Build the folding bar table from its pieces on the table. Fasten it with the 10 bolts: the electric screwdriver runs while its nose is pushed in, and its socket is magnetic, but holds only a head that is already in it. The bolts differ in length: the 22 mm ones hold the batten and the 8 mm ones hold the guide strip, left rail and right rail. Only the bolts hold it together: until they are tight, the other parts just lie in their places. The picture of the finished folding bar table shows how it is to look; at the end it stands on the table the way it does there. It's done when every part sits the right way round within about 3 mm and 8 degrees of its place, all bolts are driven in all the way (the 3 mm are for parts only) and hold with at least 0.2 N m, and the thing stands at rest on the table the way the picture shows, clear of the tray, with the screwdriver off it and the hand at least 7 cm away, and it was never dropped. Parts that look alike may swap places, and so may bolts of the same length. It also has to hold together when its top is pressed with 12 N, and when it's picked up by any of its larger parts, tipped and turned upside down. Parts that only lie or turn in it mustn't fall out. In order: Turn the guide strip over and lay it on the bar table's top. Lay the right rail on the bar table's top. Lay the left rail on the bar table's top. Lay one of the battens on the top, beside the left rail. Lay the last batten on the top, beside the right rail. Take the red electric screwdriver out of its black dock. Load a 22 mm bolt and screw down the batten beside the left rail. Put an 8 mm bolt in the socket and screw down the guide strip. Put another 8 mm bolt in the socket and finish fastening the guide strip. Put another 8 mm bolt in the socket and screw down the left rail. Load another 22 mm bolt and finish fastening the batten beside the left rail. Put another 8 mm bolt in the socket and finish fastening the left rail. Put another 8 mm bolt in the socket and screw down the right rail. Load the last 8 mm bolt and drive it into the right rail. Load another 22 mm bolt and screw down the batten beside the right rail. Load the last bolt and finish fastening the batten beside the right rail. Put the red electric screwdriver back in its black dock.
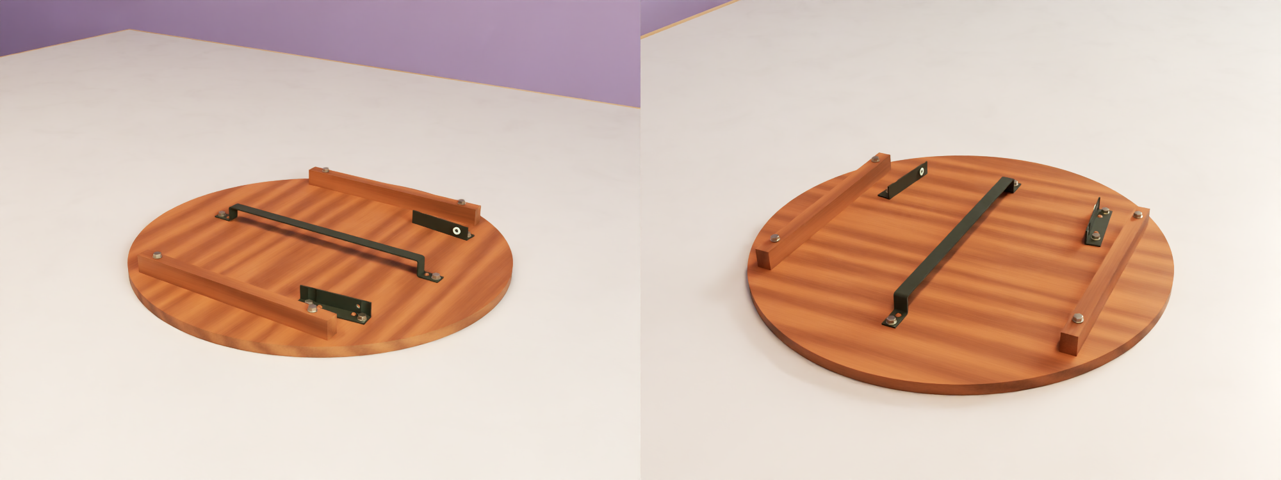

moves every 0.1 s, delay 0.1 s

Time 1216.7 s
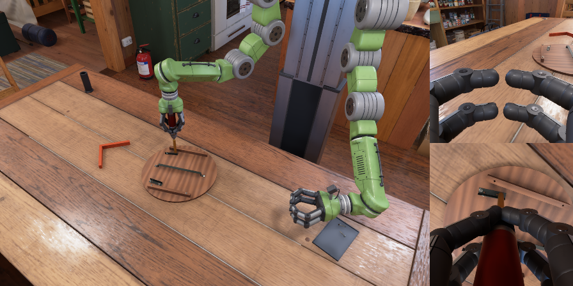C543 R456702486499600495600501510000t520495645i518506645m482508645r482489646e524651526 L558704390401510501501505600005t519511630i518490631m482490630r482510631e621650451

hold
hold
hold
hold
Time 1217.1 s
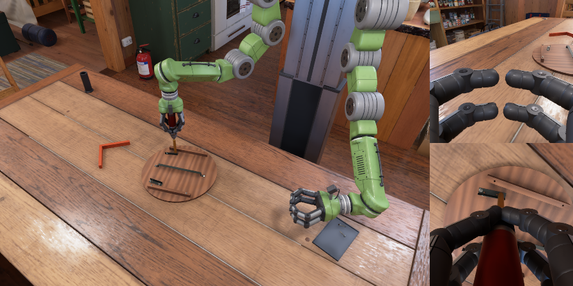C543 R456702486499600495600501510000t520495645i518506645m482508645r482489646e524651526 L558704390401510501501505600005t519511630i518490631m482490630r482510631e621650451

hold
R500502502
R500500502500500499500
R498500504498500497500
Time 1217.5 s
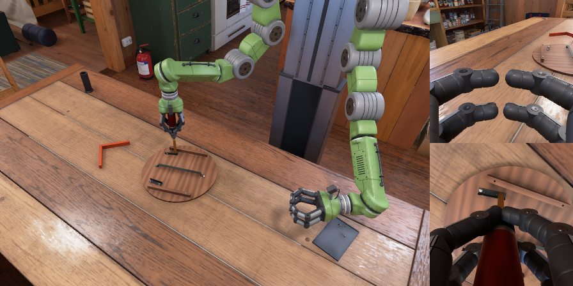C543 R456702487499600495600501510000t520495645i518506645m482508645r482489646e524651526 L558704390401510501501505600005t519511630i518490631m482490630r482510631e621650451

R495500507496500495500
R490501510494500492500
R487502513492500490500
R485503514491500489500
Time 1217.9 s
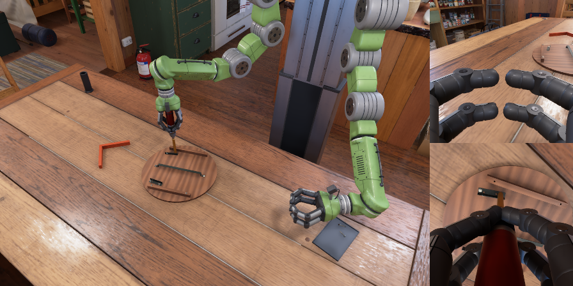C543 R453701489508599489599493510000t519495645i518506645m482508645r482489646e518649527 L558704390401510501501505600005t519511630i518490631m482490630r482510631e621650451

R485504514491500489500
R487504512492501489500
R488504511493501491500
R491503509494500493500
